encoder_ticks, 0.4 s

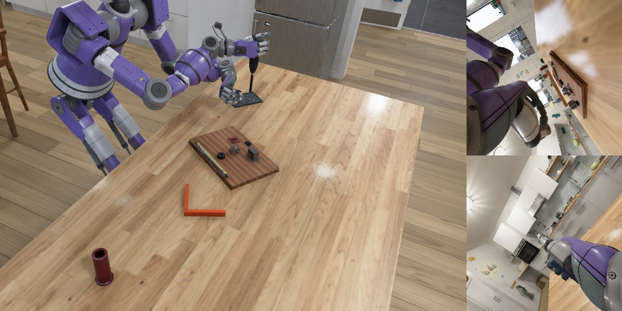R joints 87 -4 -65 91 -17 -50 152, 579 262 1103, 35 94 3, 94 -35 1, 0, tips 65 95 80, 22 49 84, 5 46 83, -12 44 82. L joints 35 23 -1 102 99 -58 -153, 549 129 880, 91 -39 -12, 39 92 -3, 0, tips 18 -39 106, 20 -51 107, 7 -45 62, -10 -43 56. Torso joints 383. Base. Camera 1054 -1205 1717, -28 74 -62, 91 41 8
3035,2007,1306,3080,1849,1476,3772,0,65,95,80,22,49,84,5,46,83,-12,44,82,2447,2315,2039,3205,3172,1392,305,0,18,-39,106,20,-51,107,7,-45,62,-10,-43,56,383,0,0,2048

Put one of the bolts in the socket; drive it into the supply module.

3037,2007,1306,3082,1854,1471,3768,0,64,95,80,22,47,79,5,46,78,-12,43,79,2448,2354,2083,3167,3191,1376,318,0,18,-42,104,20,-48,106,7,-45,62,-10,-43,56,383,0,0,2048
